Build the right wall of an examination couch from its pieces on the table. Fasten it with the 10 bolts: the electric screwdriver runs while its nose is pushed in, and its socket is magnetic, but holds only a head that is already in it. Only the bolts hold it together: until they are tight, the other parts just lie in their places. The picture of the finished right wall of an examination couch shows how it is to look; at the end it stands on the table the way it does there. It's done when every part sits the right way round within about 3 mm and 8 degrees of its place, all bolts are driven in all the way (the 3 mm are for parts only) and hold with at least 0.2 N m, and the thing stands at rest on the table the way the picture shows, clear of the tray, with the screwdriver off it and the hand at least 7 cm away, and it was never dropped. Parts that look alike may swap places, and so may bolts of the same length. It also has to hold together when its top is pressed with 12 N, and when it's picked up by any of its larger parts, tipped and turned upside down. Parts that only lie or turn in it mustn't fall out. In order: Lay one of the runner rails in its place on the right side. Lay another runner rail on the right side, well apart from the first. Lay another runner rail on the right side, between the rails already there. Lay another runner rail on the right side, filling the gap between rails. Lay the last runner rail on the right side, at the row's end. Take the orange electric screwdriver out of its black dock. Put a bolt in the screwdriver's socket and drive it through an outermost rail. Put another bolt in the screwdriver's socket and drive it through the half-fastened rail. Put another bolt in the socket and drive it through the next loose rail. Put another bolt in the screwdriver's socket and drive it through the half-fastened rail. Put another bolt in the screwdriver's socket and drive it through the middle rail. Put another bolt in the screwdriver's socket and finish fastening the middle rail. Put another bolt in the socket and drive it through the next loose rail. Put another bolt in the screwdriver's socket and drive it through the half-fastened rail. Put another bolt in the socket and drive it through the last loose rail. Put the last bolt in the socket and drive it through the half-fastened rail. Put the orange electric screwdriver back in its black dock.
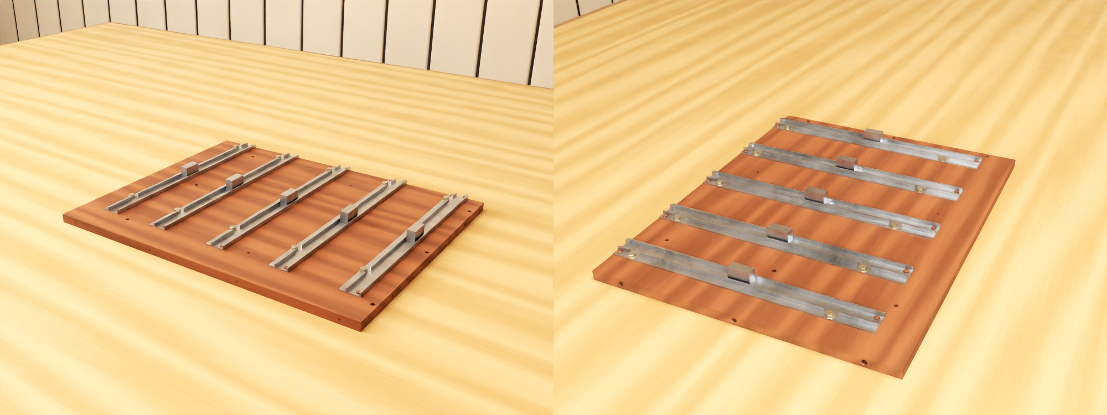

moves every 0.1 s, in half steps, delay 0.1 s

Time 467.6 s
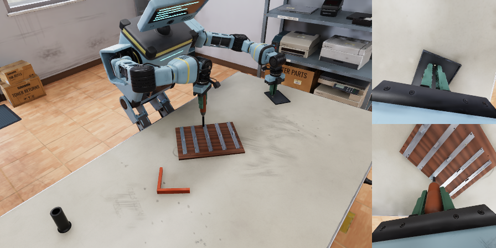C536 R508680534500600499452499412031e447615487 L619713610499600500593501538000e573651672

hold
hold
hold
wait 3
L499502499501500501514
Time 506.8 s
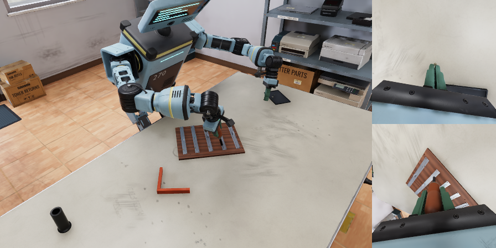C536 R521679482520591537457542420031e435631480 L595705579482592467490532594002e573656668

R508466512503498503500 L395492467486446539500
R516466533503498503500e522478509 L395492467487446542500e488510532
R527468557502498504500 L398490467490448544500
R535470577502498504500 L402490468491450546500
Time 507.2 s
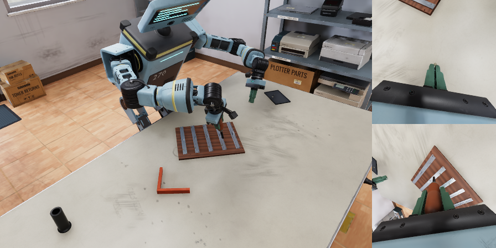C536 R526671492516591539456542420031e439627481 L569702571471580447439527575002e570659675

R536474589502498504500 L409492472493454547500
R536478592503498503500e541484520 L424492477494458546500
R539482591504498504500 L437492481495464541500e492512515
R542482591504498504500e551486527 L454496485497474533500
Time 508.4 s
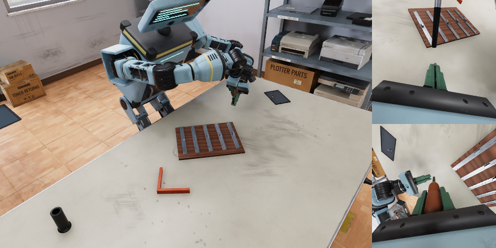C536 R548663545506590544457542420031e470621503 L551700566464564433412499547002e567663679

R510516519501500501500
hold
hold
hold
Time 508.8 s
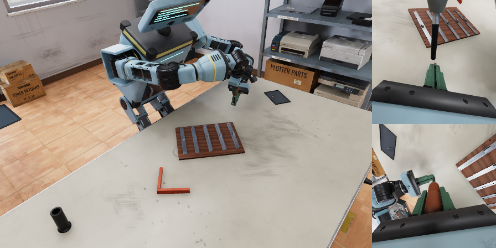C536 R550666547506589544457542420031e471622504 L551700566464564433412500547002e567663679

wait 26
R499504504
R496510510
R496514513e500500500
R498510509
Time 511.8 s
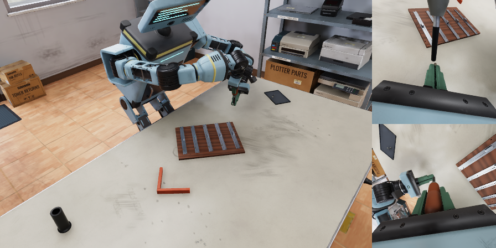C536 R549667549506589544457542420031e471623504 L551700566464564433412499547002e567663679

R497506506 L500500500
R496504504 L500500500
R490500505498502496500
R484498509494506489500
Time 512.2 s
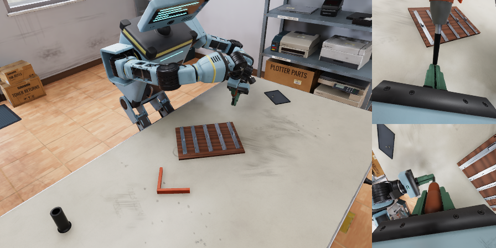C536 R548668550508590543457542420031e470623503 L551701566464565433412499547002e567663679

R481498512489498482500
R479500511487482475500
R488502508486456471500e482498484
R495502503483428466500
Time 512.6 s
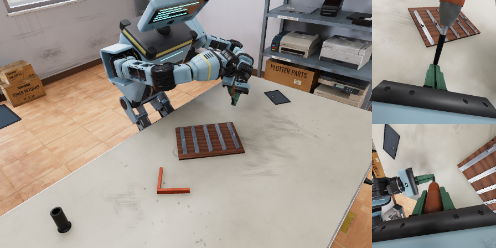C536 R545668552519591538471542414031e464621498 L551701566464565433412499547002e567663679

R500502500481414464500
R501500501480410463500e504514501
R501502501480412466500
R500502503481418467500
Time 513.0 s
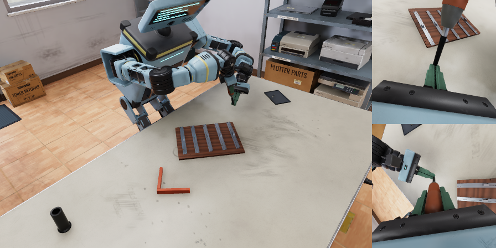C536 R544668553520591537547524415031e465624497 L551700566464565433412500547001e567663679

R500502500487440475500
R500502500494472489500
hold
hold
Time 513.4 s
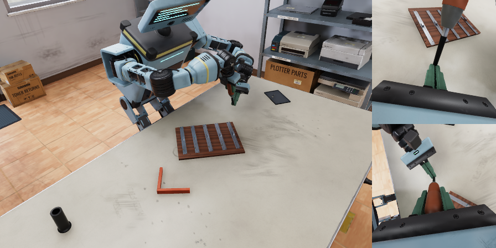C536 R544668552520591537571513430031e465626497 L551701566464565433412500547002e567663679

hold
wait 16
L500498500500500500515
L500498500500500500514
hold
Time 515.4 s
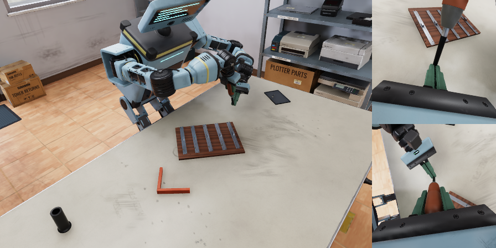C536 R544668553520591537570513430031e465626497 L551700566464565433412500547008e567663679

R501498501
hold
hold
hold
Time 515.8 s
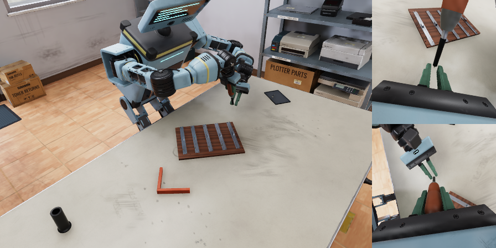C536 R544669553519591537570513430031e465626498 L551700566464565433412500547016e567663679

R500492497 L502502507
R495488493500502500500e497486497 L508504512499502499500
R491490489500516508500 L512504514496512486500
R485496484500532518500 L515504511493524472500
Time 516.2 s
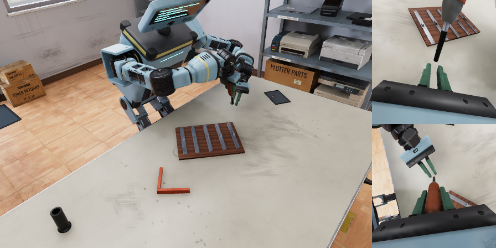C536 R543667551519591536566515427031e464624497 L553701568464565434414504550016e567662681

R477498474499546526500 L522502512489538458500
R471500463499556531500 L528504517489546450500
R461500454496562531500e477472484 L535504521489552450500
R452504443495564530500 L539502522489554450500
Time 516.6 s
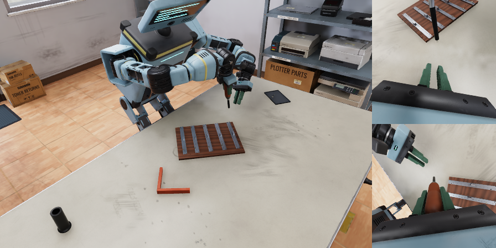C536 R536668542510596526521524405031e461620495 L560702572467573440447538576016e568661680

R452508443493564529500e465476479 L541502526489554450500
R454512443494564527500 L541502526490556451500
R464512457491560525500 L542504525493558454500e505484497
R474516466491556522500 L542504525493560454497
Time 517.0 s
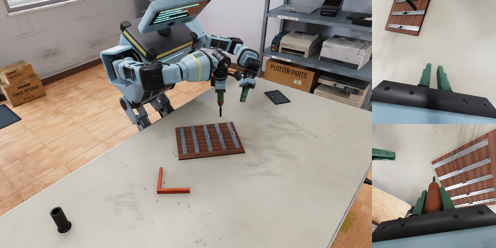C536 R528670532503598519477519405031e455615491 L568702577470580447493553584016e569658681

R486518485491544516500 L541504526493560456500
R494522495493532510500 L541506526494562459507
R497512500496516504500 L542504525494564459500
L542502525495564461500
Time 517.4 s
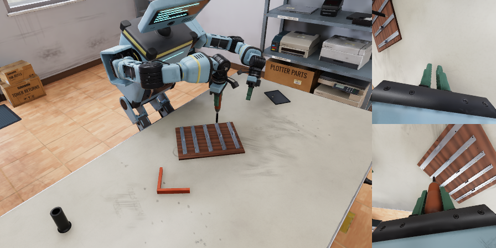C536 R526674530498599514452511413031e455615492 L577703582474586456548551571013e570656680

R500498500500500500500 L541502523497564462500
L541504526498564463500
L541504526500566465500
L542504525500568467500e507488490
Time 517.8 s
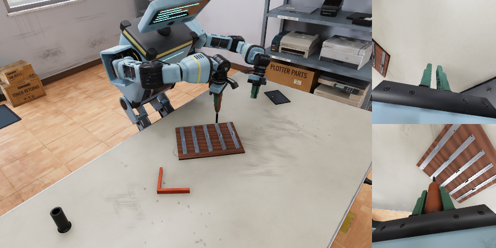C536 R526674530498599513452511413031e455615492 L586704588479592466587533536013e570655679

L542504525500568470500
L542504525501568472500
L542504525504570471500
L542502525503570473500
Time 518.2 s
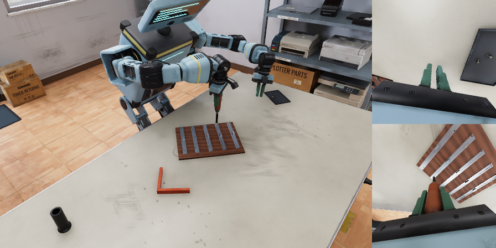C536 R526674530498599513452511413031e455615492 L596705593484596477598512486013e572653677

L543504527503572476500
L543504527506572478500
L544504526507572480500
L542506525506572481500
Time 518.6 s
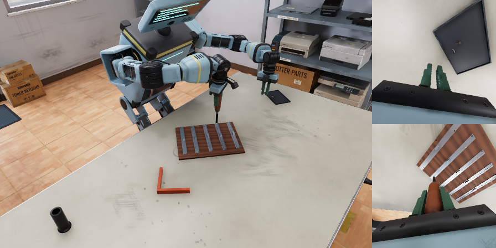C536 R526674530498599513452511413031e455615492 L605706599490599487577499437013e573653674

L540506525508572483500e507490490
L537508525509572484500
L532508521509568487500
L525510514509562490500
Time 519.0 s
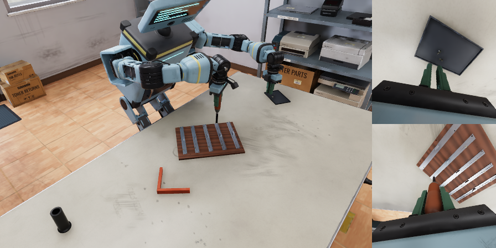C536 R526674530498599513452511413031e455615492 L613707604497600496534497406013e574651672

L515512508510550492500
L504514504507538495500
L501508501503520497500
hold
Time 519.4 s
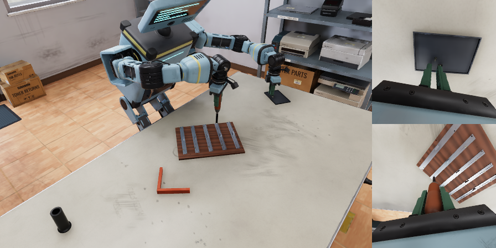C536 R526674530498599513452511413031e455615492 L615710605500600501505501400013e574652670

L500500500500500500500
hold
hold
hold
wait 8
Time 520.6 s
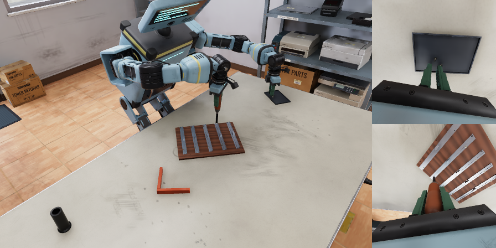C536 R526674530498599513452511413031e455615492 L615710605500600501505501400013e574652670

hold
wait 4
R497502500
R493512502
R490516502
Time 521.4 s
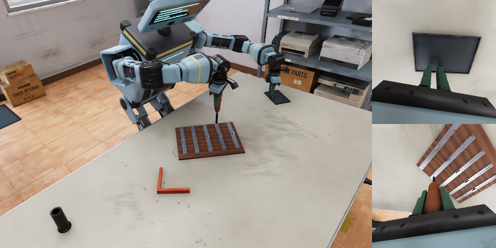C536 R525676530498599513452511413031e455615491 L615710605500600501505501400013e574652670

R494512500e499500499
R497506503
R499504507
R499504510497500500500
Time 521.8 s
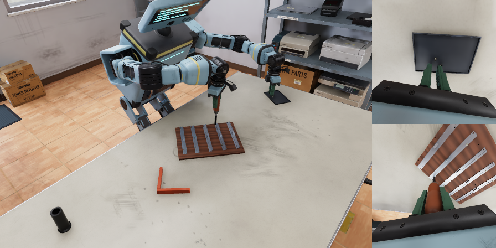C536 R524678531498599513452511413031e455616491 L615710605500600501505501400013e574652670

R498500514490500499500
R498496520484500499500
R497498521483500498500
R498498514487500499500
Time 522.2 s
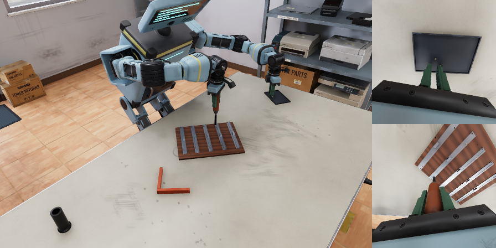C536 R524678534500600503452502412031e458612494 L615710605500600501505501400013e574652670

hold
hold
hold
hold
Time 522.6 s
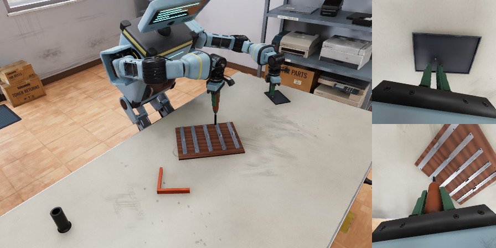C536 R524678535500600501452500412031e458612495 L615710605500600501505501400013e574652670

hold
hold
hold
hold
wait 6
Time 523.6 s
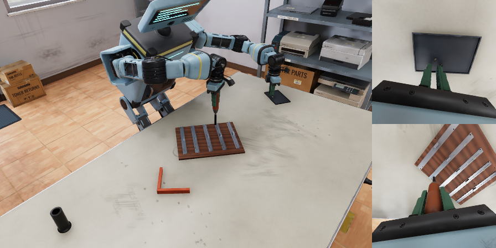C536 R524678535500600501452500412031e458612495 L615710605500600501505501400013e574652670

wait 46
R501500501499500501500
R501506501
R499510501
R499514499
R499512499 L500500500
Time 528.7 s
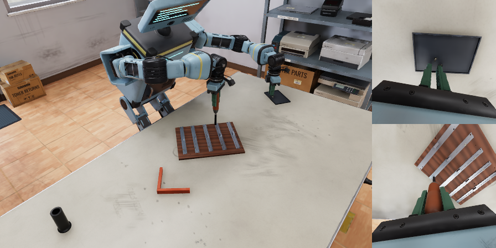C536 R524679535499600500452500412031e459612495 L615710605501600501505501400013e574652670

hold
hold
R499510499
R499512499
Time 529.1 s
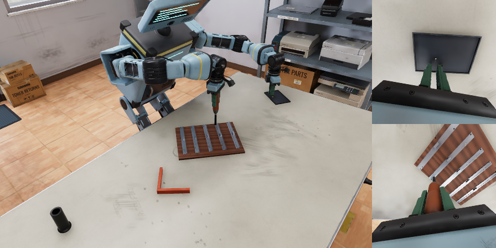C536 R524679535499600500452500412031e459612495 L615710605501600501505501400013e574652670

hold
hold
hold
hold
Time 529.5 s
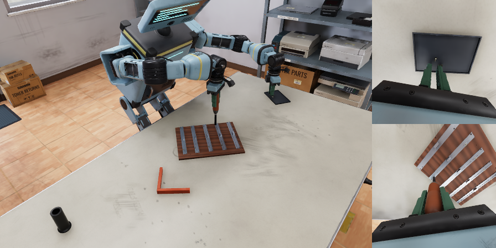C536 R524679535499600500452500412031e459612495 L615710605501600501505501400013e574652670

Re499560486
R500510500 L506500500e501496499
R499512499e498526493 L510500501
R499510499 L514496499
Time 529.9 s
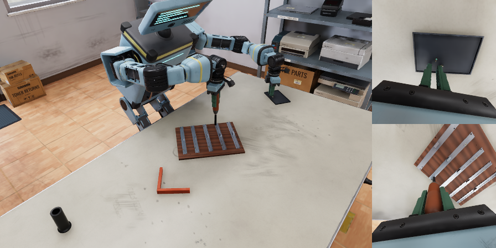C536 R524679535499600500452499412031e459619494 L617709605501600501505501400013e574651670

L509510502501502501500
L513500501
R499510499 L511504499
R499512499 L511502499
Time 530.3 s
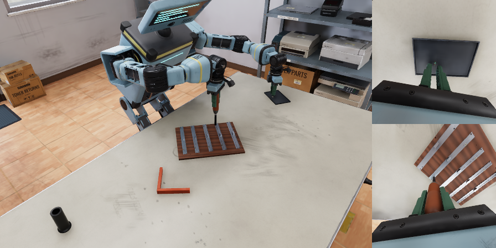C536 R524679535499600500452500412031e459619493 L618710606500600501505501400013e575652669

L511502499500502500500
L511502499
L510502501
R500510500 L507506501
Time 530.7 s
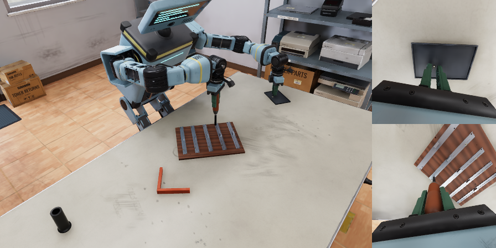C536 R524680535499600500452500412031e459620493 L621710606500600501504501400013e575652667

R500512500 L504510501
L503512500
R499510499 L501510499
L499510499
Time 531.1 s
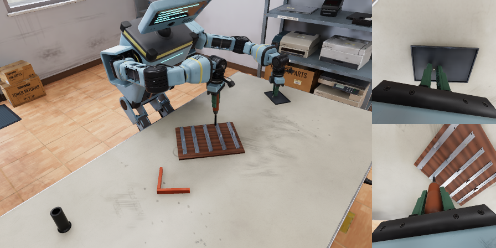C536 R524680535499600500452499412031e459620493 L621712606500600501504501400013e575653667

R499510499 L499510499
R500512500 L500500500
hold
hold
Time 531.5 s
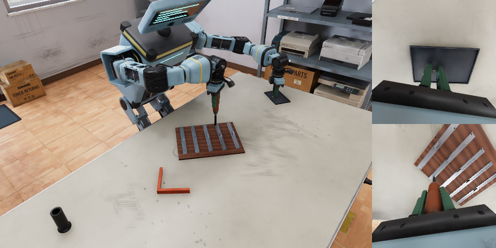C536 R524680535499600500452499412031e459620493 L621713606500600501504501400013e575653667

R499512499
hold
hold
L501502499500500500487
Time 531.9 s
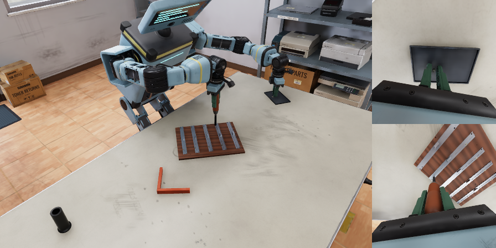C536 R524680535499600500452500412031e459620493 L621713606500600501504501400012e575653667

hold
hold
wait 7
L499500501
L497498506
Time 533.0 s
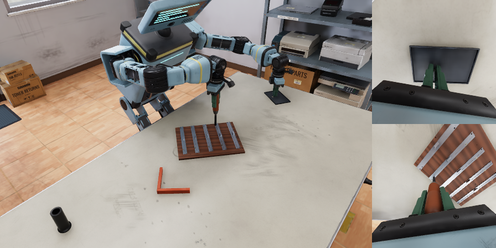C536 R524680535499600500452500412031e459620493 L621713606500600501504501400006e575653667

L498500511
L498504511
L499504507
L500502503500500500514
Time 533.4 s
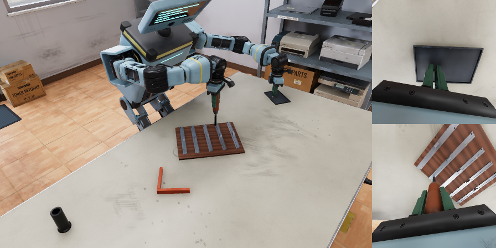C536 R524680535499600500452500412031e459620493 L621713608501600501504501400006e574653669

L500502500500500500504
L501502499
L491502498
L476502500
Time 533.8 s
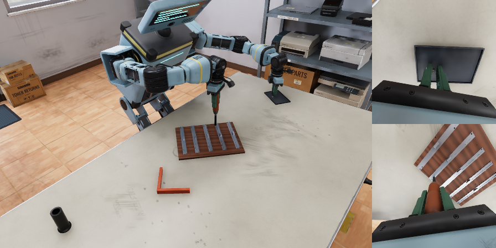C536 R524680535499600500452500412031e459620493 L620713608501600501504501400010e574653670

L473502500
hold
hold
L501502499501500501490
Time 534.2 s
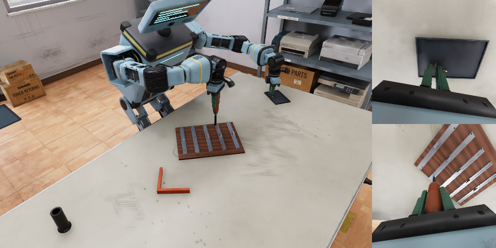C536 R524680535499600500452500412031e459620493 L616713608501600501504501400010e574653672

hold
hold
hold
hold
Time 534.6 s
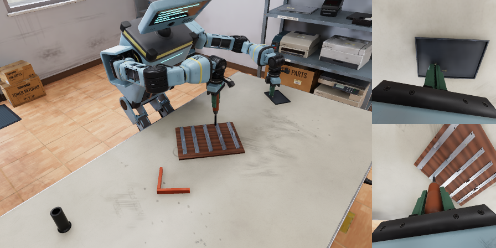C536 R524680535499600500452500412031e459620493 L616713608500600502504502400002e574653672

hold
hold
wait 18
R496510499501500499500 L500500500
R495504490508500497500 L500490500499500501500
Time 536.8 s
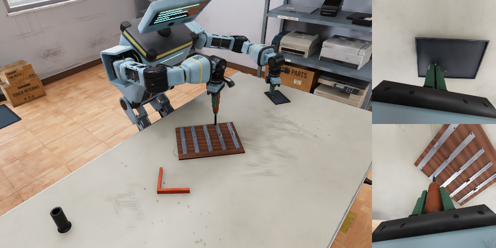C536 R524680535500600500452500412031e459620493 L617713608500600502504502400002e574653672

R490500481517500493500 L501480499499496501500
R486504474523502489500 L498478496496480502500
R480508471527502484500 L491482492493462505500
R478512467532500483500 L484488488490444508500
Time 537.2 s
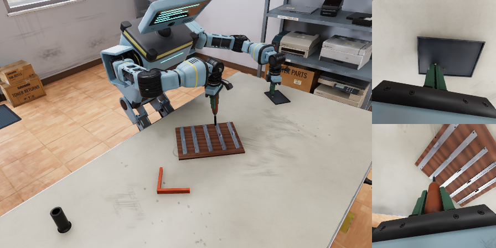C536 R521679531507599514452515413031e447625485 L616709608499600499514499401002e574652673

R478514467532500483500 L475492483489432512500
R486514471528500487500 L465492476489428515500
R489508479519500490500 L457492473491428516500e496500513
R494496489510500495500 L457496473492428517500
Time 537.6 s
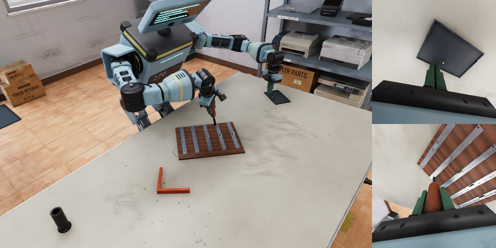C536 R518681524518592535455539420031e433634479 L610707603493599490561496421002e573653676

R497482497 L457496473494426519500
R501478501 L456496471494428522500
R503480500501498501500e506484503 L456496471494428522500
R507478501503498503500 L456496471497428524500
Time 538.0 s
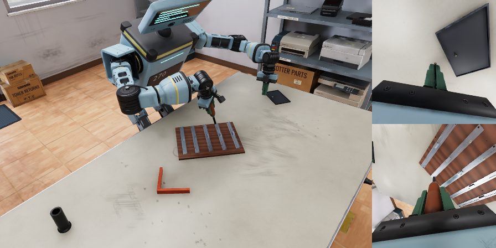C536 R517678523519591537456542420031e433632479 L599706596487597478596507471002e572654678

R512474505 L456494471496430526500
R522474512502498504500 L455496473496430529500
R526470518 L456496474497430530500
R530474524501498501500 L457496473500432533500
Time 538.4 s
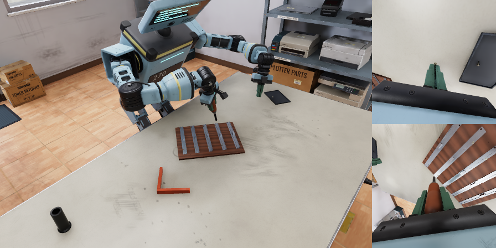C536 R521673525516591539456542420031e439629481 L590705591482593469596524517002e570655680

R530478524501500501500 L456496471502434534500e499502504
R532482524503500503500 L456496471500434535500
R535482524503498503500 L456496474502434537500
R531482525 L456496474503434538500
